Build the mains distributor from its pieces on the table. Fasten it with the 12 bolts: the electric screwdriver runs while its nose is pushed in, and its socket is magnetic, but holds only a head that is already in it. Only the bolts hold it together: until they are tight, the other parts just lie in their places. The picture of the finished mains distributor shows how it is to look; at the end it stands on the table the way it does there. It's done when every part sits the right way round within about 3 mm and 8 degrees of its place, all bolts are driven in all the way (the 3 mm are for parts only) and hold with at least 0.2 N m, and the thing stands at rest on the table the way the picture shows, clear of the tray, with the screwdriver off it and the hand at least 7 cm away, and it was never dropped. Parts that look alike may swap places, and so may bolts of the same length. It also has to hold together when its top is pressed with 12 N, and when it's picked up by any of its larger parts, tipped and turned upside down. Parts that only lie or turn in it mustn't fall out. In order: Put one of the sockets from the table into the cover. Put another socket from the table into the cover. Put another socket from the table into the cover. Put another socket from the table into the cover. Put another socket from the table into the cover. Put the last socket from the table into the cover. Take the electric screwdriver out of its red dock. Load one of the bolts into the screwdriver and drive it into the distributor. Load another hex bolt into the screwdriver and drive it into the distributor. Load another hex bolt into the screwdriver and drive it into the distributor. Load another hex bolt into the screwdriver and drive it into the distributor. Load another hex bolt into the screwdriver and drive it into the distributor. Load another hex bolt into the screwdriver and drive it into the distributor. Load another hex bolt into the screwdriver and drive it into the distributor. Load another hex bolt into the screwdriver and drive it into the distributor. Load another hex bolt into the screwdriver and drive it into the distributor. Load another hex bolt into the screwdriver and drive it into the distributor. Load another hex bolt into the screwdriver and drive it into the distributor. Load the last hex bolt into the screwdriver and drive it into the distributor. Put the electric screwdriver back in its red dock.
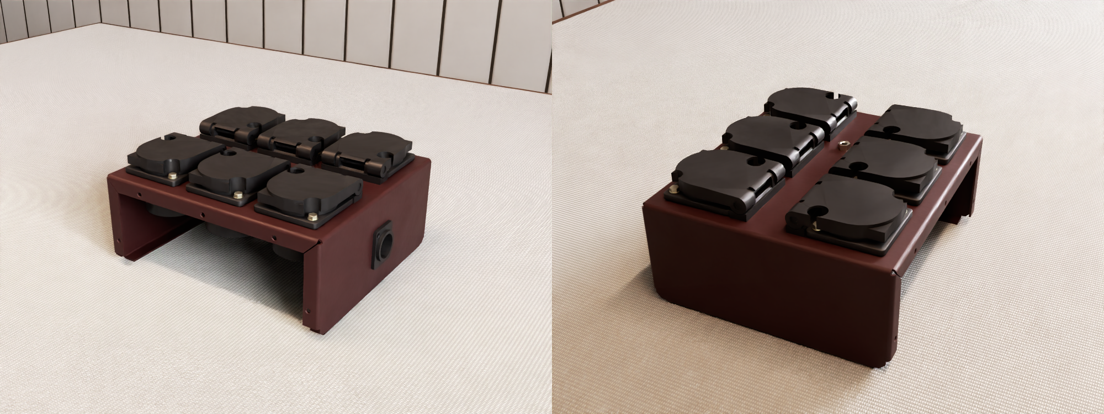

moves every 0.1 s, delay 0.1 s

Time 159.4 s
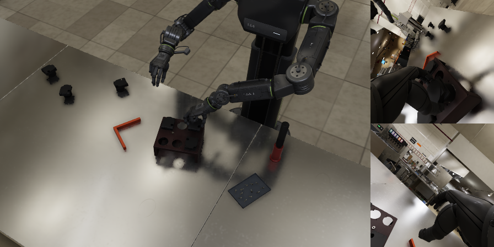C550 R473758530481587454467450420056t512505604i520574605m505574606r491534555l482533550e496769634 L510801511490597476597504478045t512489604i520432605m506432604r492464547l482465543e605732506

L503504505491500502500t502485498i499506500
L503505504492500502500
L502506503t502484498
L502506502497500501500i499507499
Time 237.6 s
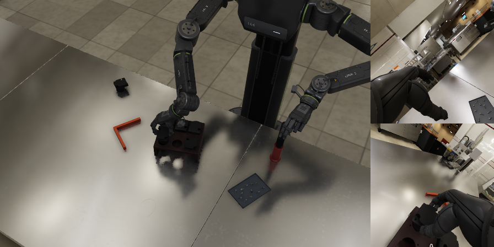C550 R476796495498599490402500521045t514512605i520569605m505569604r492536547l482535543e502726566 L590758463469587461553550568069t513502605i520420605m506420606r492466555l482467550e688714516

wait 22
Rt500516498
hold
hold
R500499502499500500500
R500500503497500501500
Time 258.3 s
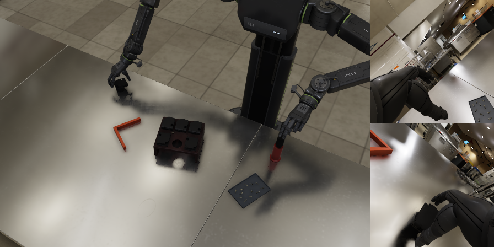C550 R419818592500600500411500455081t513492604i520587605m505587606r492534555l482533550e472720644 L590758464469587461554550568069t513502605i520420605m506420606r492466556l482467550e688714516

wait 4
Rt500503500i500498500m500499499
R500499501t500503501m500500499
R499500502t500508501i499496501m500497500r500500499
Rt500512502i499494502m500494501r500500497l500500498
Rt500516501i499492502m500492501
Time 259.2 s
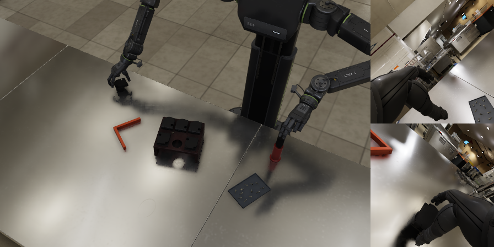C550 R419818592500600500411500455076t513496605i520584605m505586605r492534555l482533550e472720644 L590758464469587461554550568069t513502605i520420605m506420606r492466555l482467550e688714516

Rt500513501i500493501r500500498l501500498
Rt500509500i500495500m500496500r500500498l501501498
Ri500496500m500497500r500500498
Rt501506499i500495500m500496500r500500498l500500498
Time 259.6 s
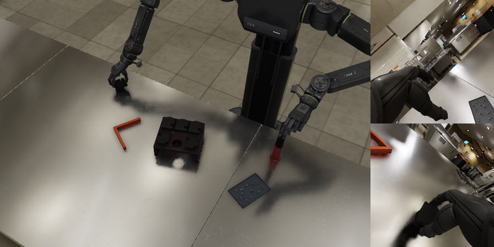C550 R418818593500600500411500455057t513509606i520578607m505579606r492534552l483533547e472720644 L590758464469587461554550568069t513502605i520420605m506420606r492466556l482467550e688714516

Rt501507499i500495500r500500498l500500498
Ri500494500r500500498
Rt501509499i499494500m500495500r500501498l500500498
Rt501510499i499493500l500501498
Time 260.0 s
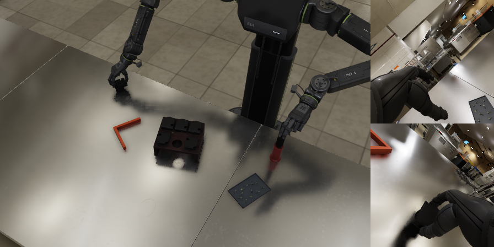C550 R418818593500600500411500455056t513509606i520577606m505578606r492534549l482534545e472720644 L590758464469587461554550568069t513502605i520420605m506420606r492466556l482467550e688714516

Rm500495499r500501499
Rt500512499i500492500m500494499r500501499
hold
hold
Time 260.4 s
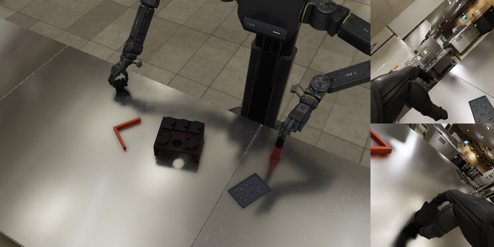C550 R418818593500600500411500455055t513508605i520576606m505576605r492535548l482535543e472720644 L590758464469587461554550568069t513502605i520420605m506420606r492466556l482467550e688714516

Rr499501499
hold
Rt501513499
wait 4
R501493500
R501484500i499492500
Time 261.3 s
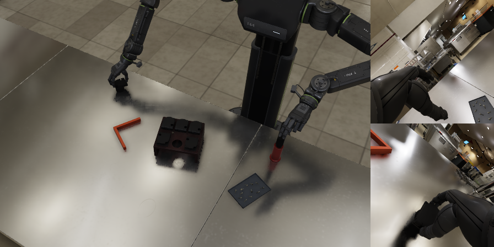C550 R418818593500600500411500455055t513509605i520576606m505576605r491536547l482535543e472720644 L590758464469587461554550568069t513502605i520420605m506420606r492466556l482467550e688714516

R502470498
R505456494500498500500t502513499
R513451485499496499500
R523453473499492498500
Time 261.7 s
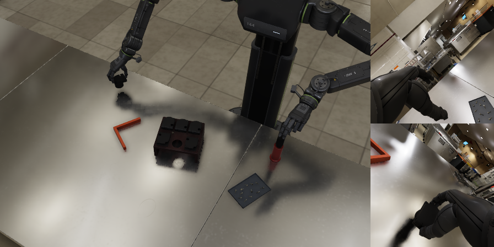C550 R419808591500600500411500455055t513509605i520576606m505576605r491536547l482535543e473717649 L590758464469587461554550568069t513502605i520420605m506420606r492466556l482467550e688714516

R531463461499489498500
R535474452499487498500t500513499
R537483446498486498500
R539489445498486497500
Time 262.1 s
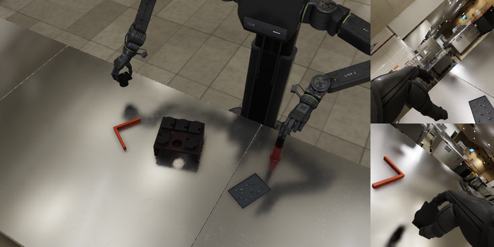C550 R429796579502600499417501444055t513509605i520576606m505576605r491536547l482535543e474714652 L590758464469587461554550568069t513502605i520420605m506420606r492466556l482467550e688714516

R540492445498486497500e491497469
R540493446498486497500
R539493446498486498500
R541493445498485498500
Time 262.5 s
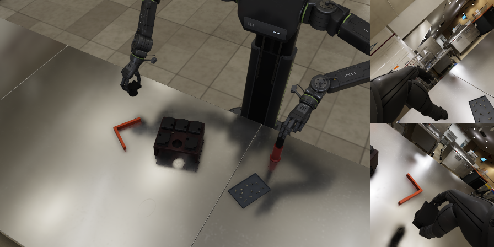C550 R441794560505600498427502432055t513509605i520576606m505576605r491536547l482535543e471713643 L590758464469587461554550568069t513502605i520420605m506420606r492466556l482467550e688714516

R542494445498485498500
R542494446498485497500
R542495447498486497500e499498455
R541495447498486497500
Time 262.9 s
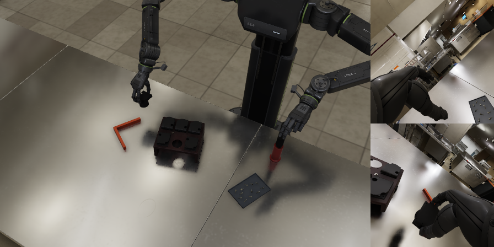C550 R455792541508600497440503420055t513509605i520576606m505576605r491536547l482535543e469713630 L590758463469587461554550568069t513502605i520420605m506420606r492466556l482467550e688714516

R541496446498486498500
R541496446497485498500
R541497446497485498500e510501449
R540497446497486498500 Le499501499
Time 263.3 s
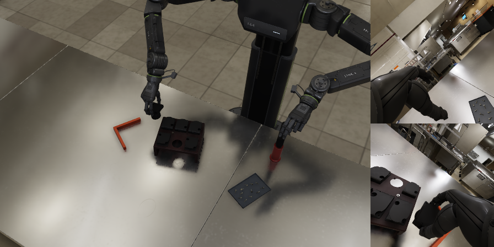C550 R468791523512599497454503411055t513509605i520575606m505576605r491536547l482535543e470713615 L590758463469587461554550568069t513502605i520420605m506420606r492466556l482467550e688713516

R540497446498486498500e516501447
R540497447498486498500 Le499503500
R537499449498487498500e522506451
R532504454498488498500
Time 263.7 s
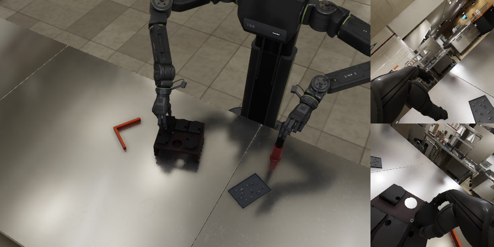C550 R482791504515599497470502405055t513509605i520575606m505576605r491536547l482535543e475714597 L590758463469587461553550568069t513502605i520420605m506420606r492466556l482467550e688714516

R524513467498491498500
R513516480
R506515492
hold
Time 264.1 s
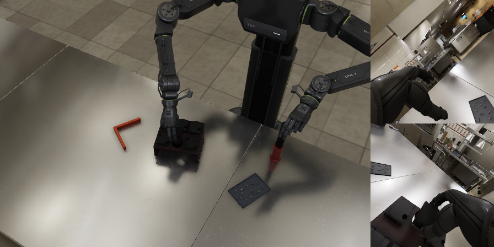C550 R490795493517598498479502402055t513509605i520575606m505576605r491536547l482535543e481718586 L590758463469587461553550568069t513502605i520420605m506420606r492466556l482467550e688715516

hold
hold
hold
Ri499492500
hold
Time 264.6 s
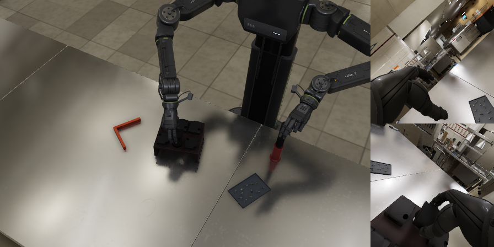C550 R490796493517599497479501402055t513509605i520575606m505576605r491536547l482535543e482720584 L590758463469587461553550568069t513502605i520420605m506420606r492466556l482467550e688715516

hold
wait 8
Rm501495499
hold
hold
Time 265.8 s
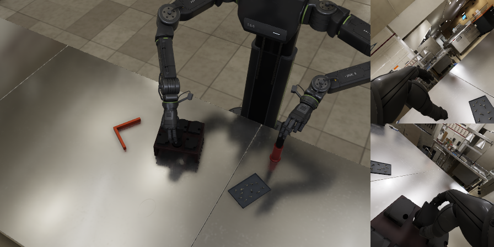C550 R490796493517598497479501402055t513509605i519575606m505576605r491536547l482535543e482720585 L590758463469587461553550568069t513502605i520420605m506420606r492466556l482467550e688715516

hold
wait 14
Rm500495500
hold
hold
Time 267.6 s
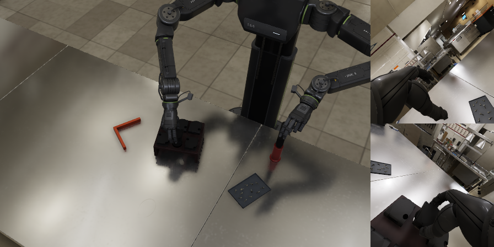C550 R490796493517598497479501402055t513509605i519575606m506576605r491536547l482535543e482720585 L590758463469587461553550568069t513502605i520420605m506420606r492466556l482467550e688715516

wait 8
R500501502500500501500
R501504503500500502500
R502506504
R502506504500501502500
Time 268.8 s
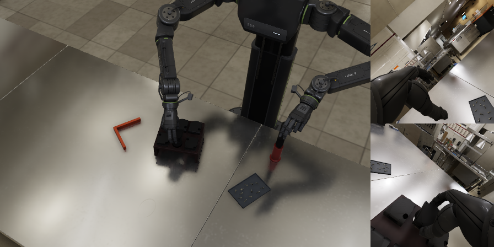C550 R490797493516599497479501402055t513509605i519575606m506576605r491536547l482535543e482720584 L590758463469587461553550568069t513502605i520420605m506420606r492466556l482467550e688715516

R502505503500501502500
R501503503
R499501502
R498500502
